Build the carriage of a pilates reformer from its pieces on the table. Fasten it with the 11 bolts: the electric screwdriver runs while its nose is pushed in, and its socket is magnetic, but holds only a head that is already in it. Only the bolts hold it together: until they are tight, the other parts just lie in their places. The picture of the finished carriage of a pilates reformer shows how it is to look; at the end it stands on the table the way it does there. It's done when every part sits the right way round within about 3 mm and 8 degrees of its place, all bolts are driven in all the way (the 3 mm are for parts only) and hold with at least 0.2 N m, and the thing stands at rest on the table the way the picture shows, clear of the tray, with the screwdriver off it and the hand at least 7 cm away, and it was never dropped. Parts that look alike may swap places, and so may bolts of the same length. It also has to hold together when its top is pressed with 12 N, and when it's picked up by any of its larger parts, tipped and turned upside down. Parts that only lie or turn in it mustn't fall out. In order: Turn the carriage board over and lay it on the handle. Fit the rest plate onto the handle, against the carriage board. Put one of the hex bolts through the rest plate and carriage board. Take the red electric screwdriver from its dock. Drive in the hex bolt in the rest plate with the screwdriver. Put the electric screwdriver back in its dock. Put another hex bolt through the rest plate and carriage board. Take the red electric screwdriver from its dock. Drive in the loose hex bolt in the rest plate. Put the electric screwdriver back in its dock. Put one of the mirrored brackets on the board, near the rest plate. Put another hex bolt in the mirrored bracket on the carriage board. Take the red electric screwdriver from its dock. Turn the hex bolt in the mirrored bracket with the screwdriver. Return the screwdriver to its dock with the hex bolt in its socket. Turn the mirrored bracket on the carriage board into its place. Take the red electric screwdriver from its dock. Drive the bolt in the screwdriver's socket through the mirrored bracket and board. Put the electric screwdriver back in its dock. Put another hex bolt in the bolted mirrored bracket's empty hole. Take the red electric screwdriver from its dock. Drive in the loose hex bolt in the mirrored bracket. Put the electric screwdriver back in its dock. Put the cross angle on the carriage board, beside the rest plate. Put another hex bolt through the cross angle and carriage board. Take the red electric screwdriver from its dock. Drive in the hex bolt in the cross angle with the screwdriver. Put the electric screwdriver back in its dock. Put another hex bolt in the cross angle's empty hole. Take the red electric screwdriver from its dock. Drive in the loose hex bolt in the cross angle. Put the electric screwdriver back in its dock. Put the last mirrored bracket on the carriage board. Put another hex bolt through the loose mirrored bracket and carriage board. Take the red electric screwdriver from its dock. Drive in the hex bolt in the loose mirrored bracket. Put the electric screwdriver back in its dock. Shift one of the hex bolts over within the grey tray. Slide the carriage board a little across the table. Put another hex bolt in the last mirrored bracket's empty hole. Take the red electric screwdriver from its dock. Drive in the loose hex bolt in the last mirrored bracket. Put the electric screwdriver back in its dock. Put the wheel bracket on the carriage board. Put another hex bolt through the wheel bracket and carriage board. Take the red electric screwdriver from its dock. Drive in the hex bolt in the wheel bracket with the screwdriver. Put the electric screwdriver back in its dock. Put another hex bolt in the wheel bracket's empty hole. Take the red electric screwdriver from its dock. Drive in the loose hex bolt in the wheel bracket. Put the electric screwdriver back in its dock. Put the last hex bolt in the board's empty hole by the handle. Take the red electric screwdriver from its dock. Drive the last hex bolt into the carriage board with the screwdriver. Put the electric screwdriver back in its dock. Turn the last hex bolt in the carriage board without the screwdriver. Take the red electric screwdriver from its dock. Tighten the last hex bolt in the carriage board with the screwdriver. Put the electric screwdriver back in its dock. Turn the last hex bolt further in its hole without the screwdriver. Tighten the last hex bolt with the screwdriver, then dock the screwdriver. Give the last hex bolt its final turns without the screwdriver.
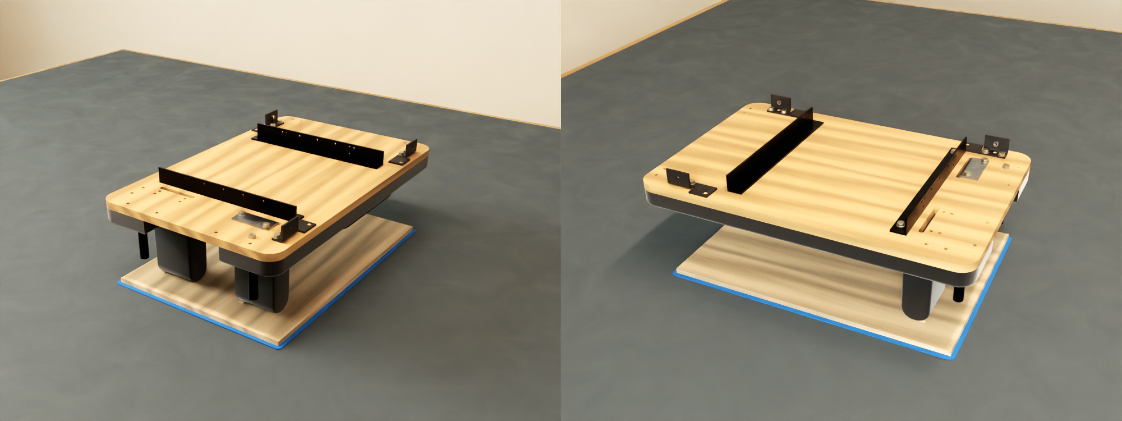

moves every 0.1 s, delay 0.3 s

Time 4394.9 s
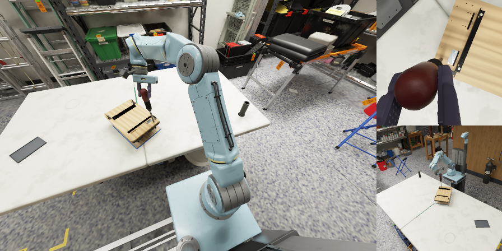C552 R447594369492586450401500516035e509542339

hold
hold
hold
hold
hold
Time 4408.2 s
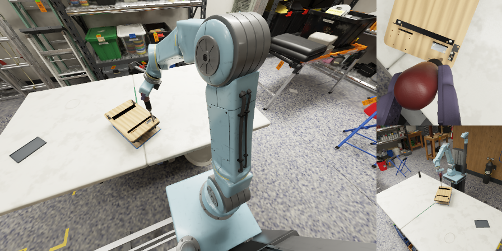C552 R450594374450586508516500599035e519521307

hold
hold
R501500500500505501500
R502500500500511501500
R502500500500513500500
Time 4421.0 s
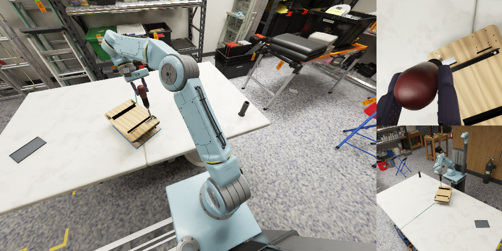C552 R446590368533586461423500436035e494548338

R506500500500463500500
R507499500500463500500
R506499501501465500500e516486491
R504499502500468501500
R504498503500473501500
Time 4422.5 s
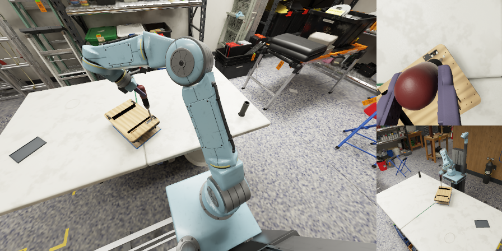C552 R452590368546586521542500409035e503535327

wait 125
R502501499
R506503497
R507503497
R505502498
R502502499
R500502499
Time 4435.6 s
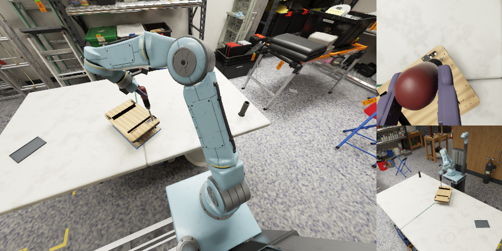C552 R453591367546586521542500409034e504534327

hold
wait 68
R499499500
R498499501500500499500
hold
hold
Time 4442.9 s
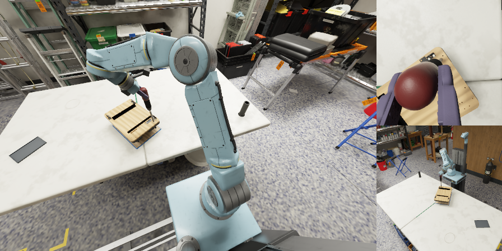C552 R454592366546586521542500409034e505534327

hold
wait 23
R500500500
R500503500
R500505500e500507502
R499504500
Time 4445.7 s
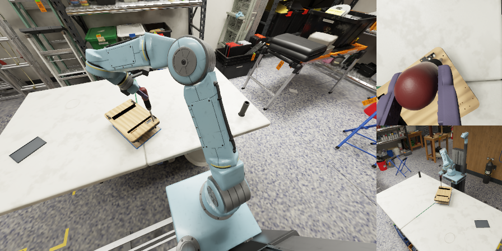C552 R454592367547586521542499409034e504534327

hold
hold
hold
hold
hold
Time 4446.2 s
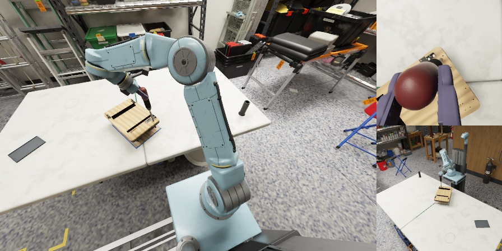C552 R454592367547585521542499409034e504535328

hold
hold
hold
hold
hold
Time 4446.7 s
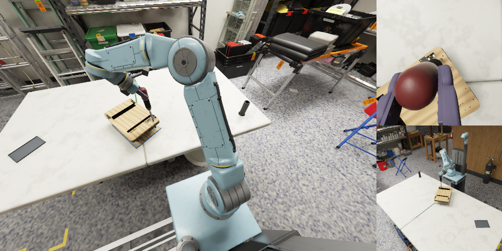C552 R453592367547586521542499409034e504535328

hold
hold
hold
hold
hold
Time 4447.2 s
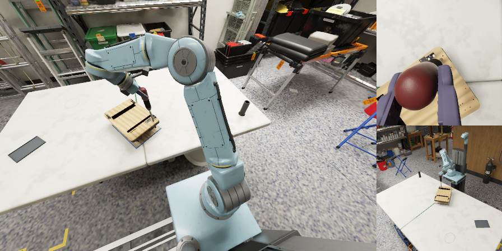C552 R453592367547586521542499409034e504535328

hold
hold
hold
hold
hold
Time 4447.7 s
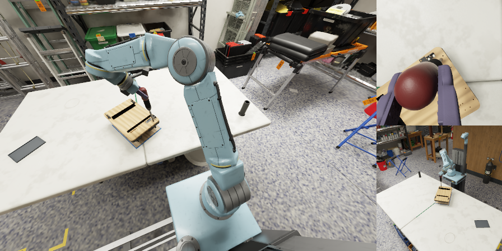C552 R453592367547586521542499409034e504535328

R500500500500502500500
R500500500500508500500
R499500499500513500500
R499501499500516500500
R498501499500516500500
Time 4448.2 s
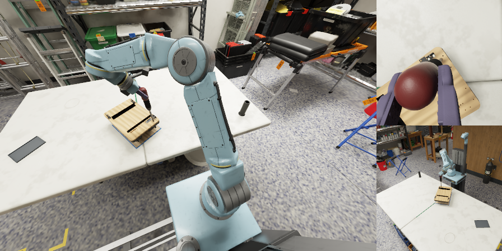C552 R453592367547586521541499409034e504535328

R498501499500517500500
R498501499500517500500
R498500499500516500500
R498500500500516500500
R498500500500517500500
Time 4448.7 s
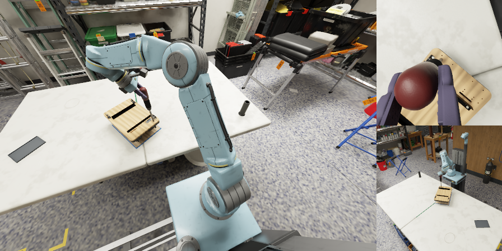C552 R453592366551586507514499401035e500538329

R497500500500517500500
R497501500500516499500e496509508
R497501500500516500500
R499501500500516500500
R499500500500516500500
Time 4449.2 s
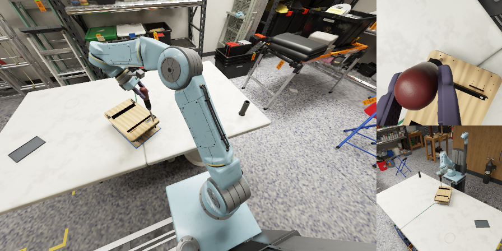C552 R451592366551586490483499401034e496541332

R499500501500516500500
R499500501500515500500
R499500500500509500500
hold
R500500500
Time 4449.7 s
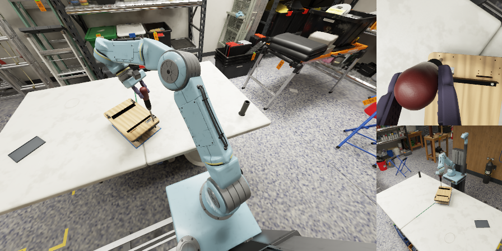C552 R450592366545586476454499411034e496544335

hold
hold
hold
hold
hold
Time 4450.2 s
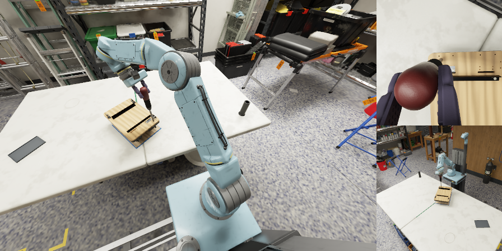C552 R450592366543586472447499415034e496545336

hold
hold
hold
hold
hold
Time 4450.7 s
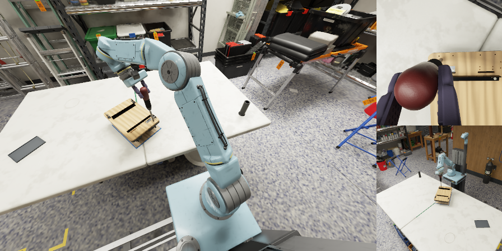C552 R450592366543586472447499415034e496545336

hold
R500500500500503499500
R499500500500509499500
R498501501500514500500
R498501501500516500500
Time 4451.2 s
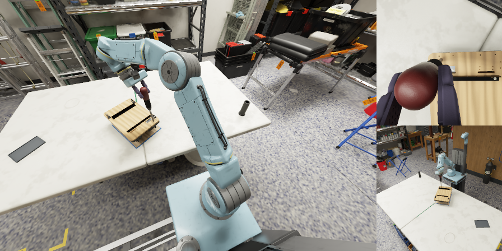C552 R450592366543586472447499415034e496545336

R498501502500517500500
R498501502500517500500
R498501502500516500500
R498500502500516500500e507504507
R498500502500516500500
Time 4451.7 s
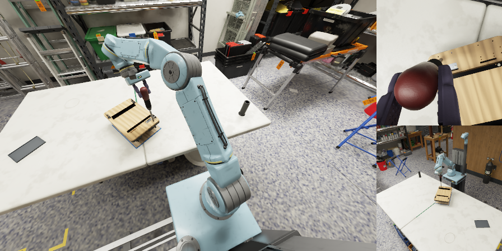C552 R449592367534586461425499433034e497547338

R499501502500516500500
R500501501500516500500
R500501502500516500500
R499501502500516500500
R499501502500516499500
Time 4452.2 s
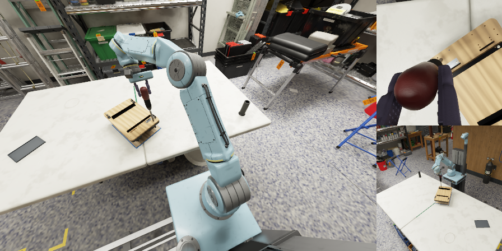C552 R448592368520586452409499459034e501547341

R499500502500516500500
R500500502500516500500
R499500501500514500500
R499500501
hold
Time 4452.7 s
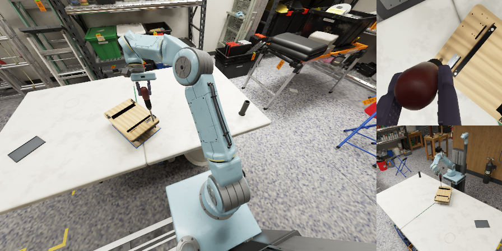C552 R448592369504585448401499489034e506545341

R500501500500500500500
hold
hold
hold
R500500500
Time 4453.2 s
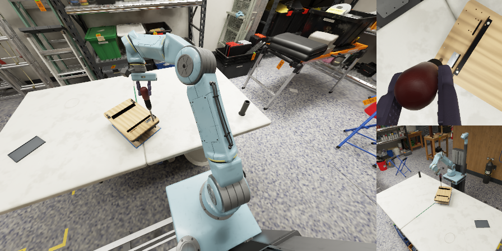C552 R447592369500586448400499499034e507544341

hold
hold
hold
hold
hold
hold
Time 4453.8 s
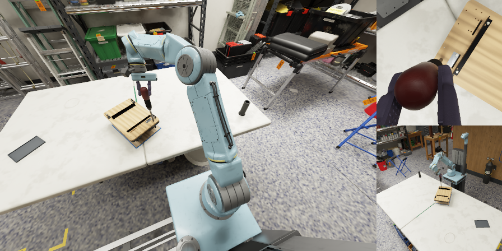C552 R447592369500586448400499499034e507544341

hold
hold
hold
hold
hold
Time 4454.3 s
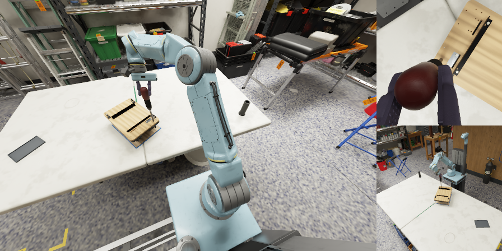C552 R447592369500586448400499498034e507544341

hold
hold
hold
hold
hold
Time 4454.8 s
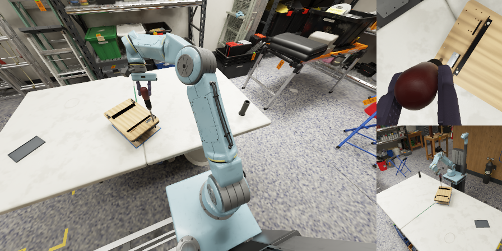C552 R447592369500586448400499498034e507544341

hold
hold
hold
hold
hold
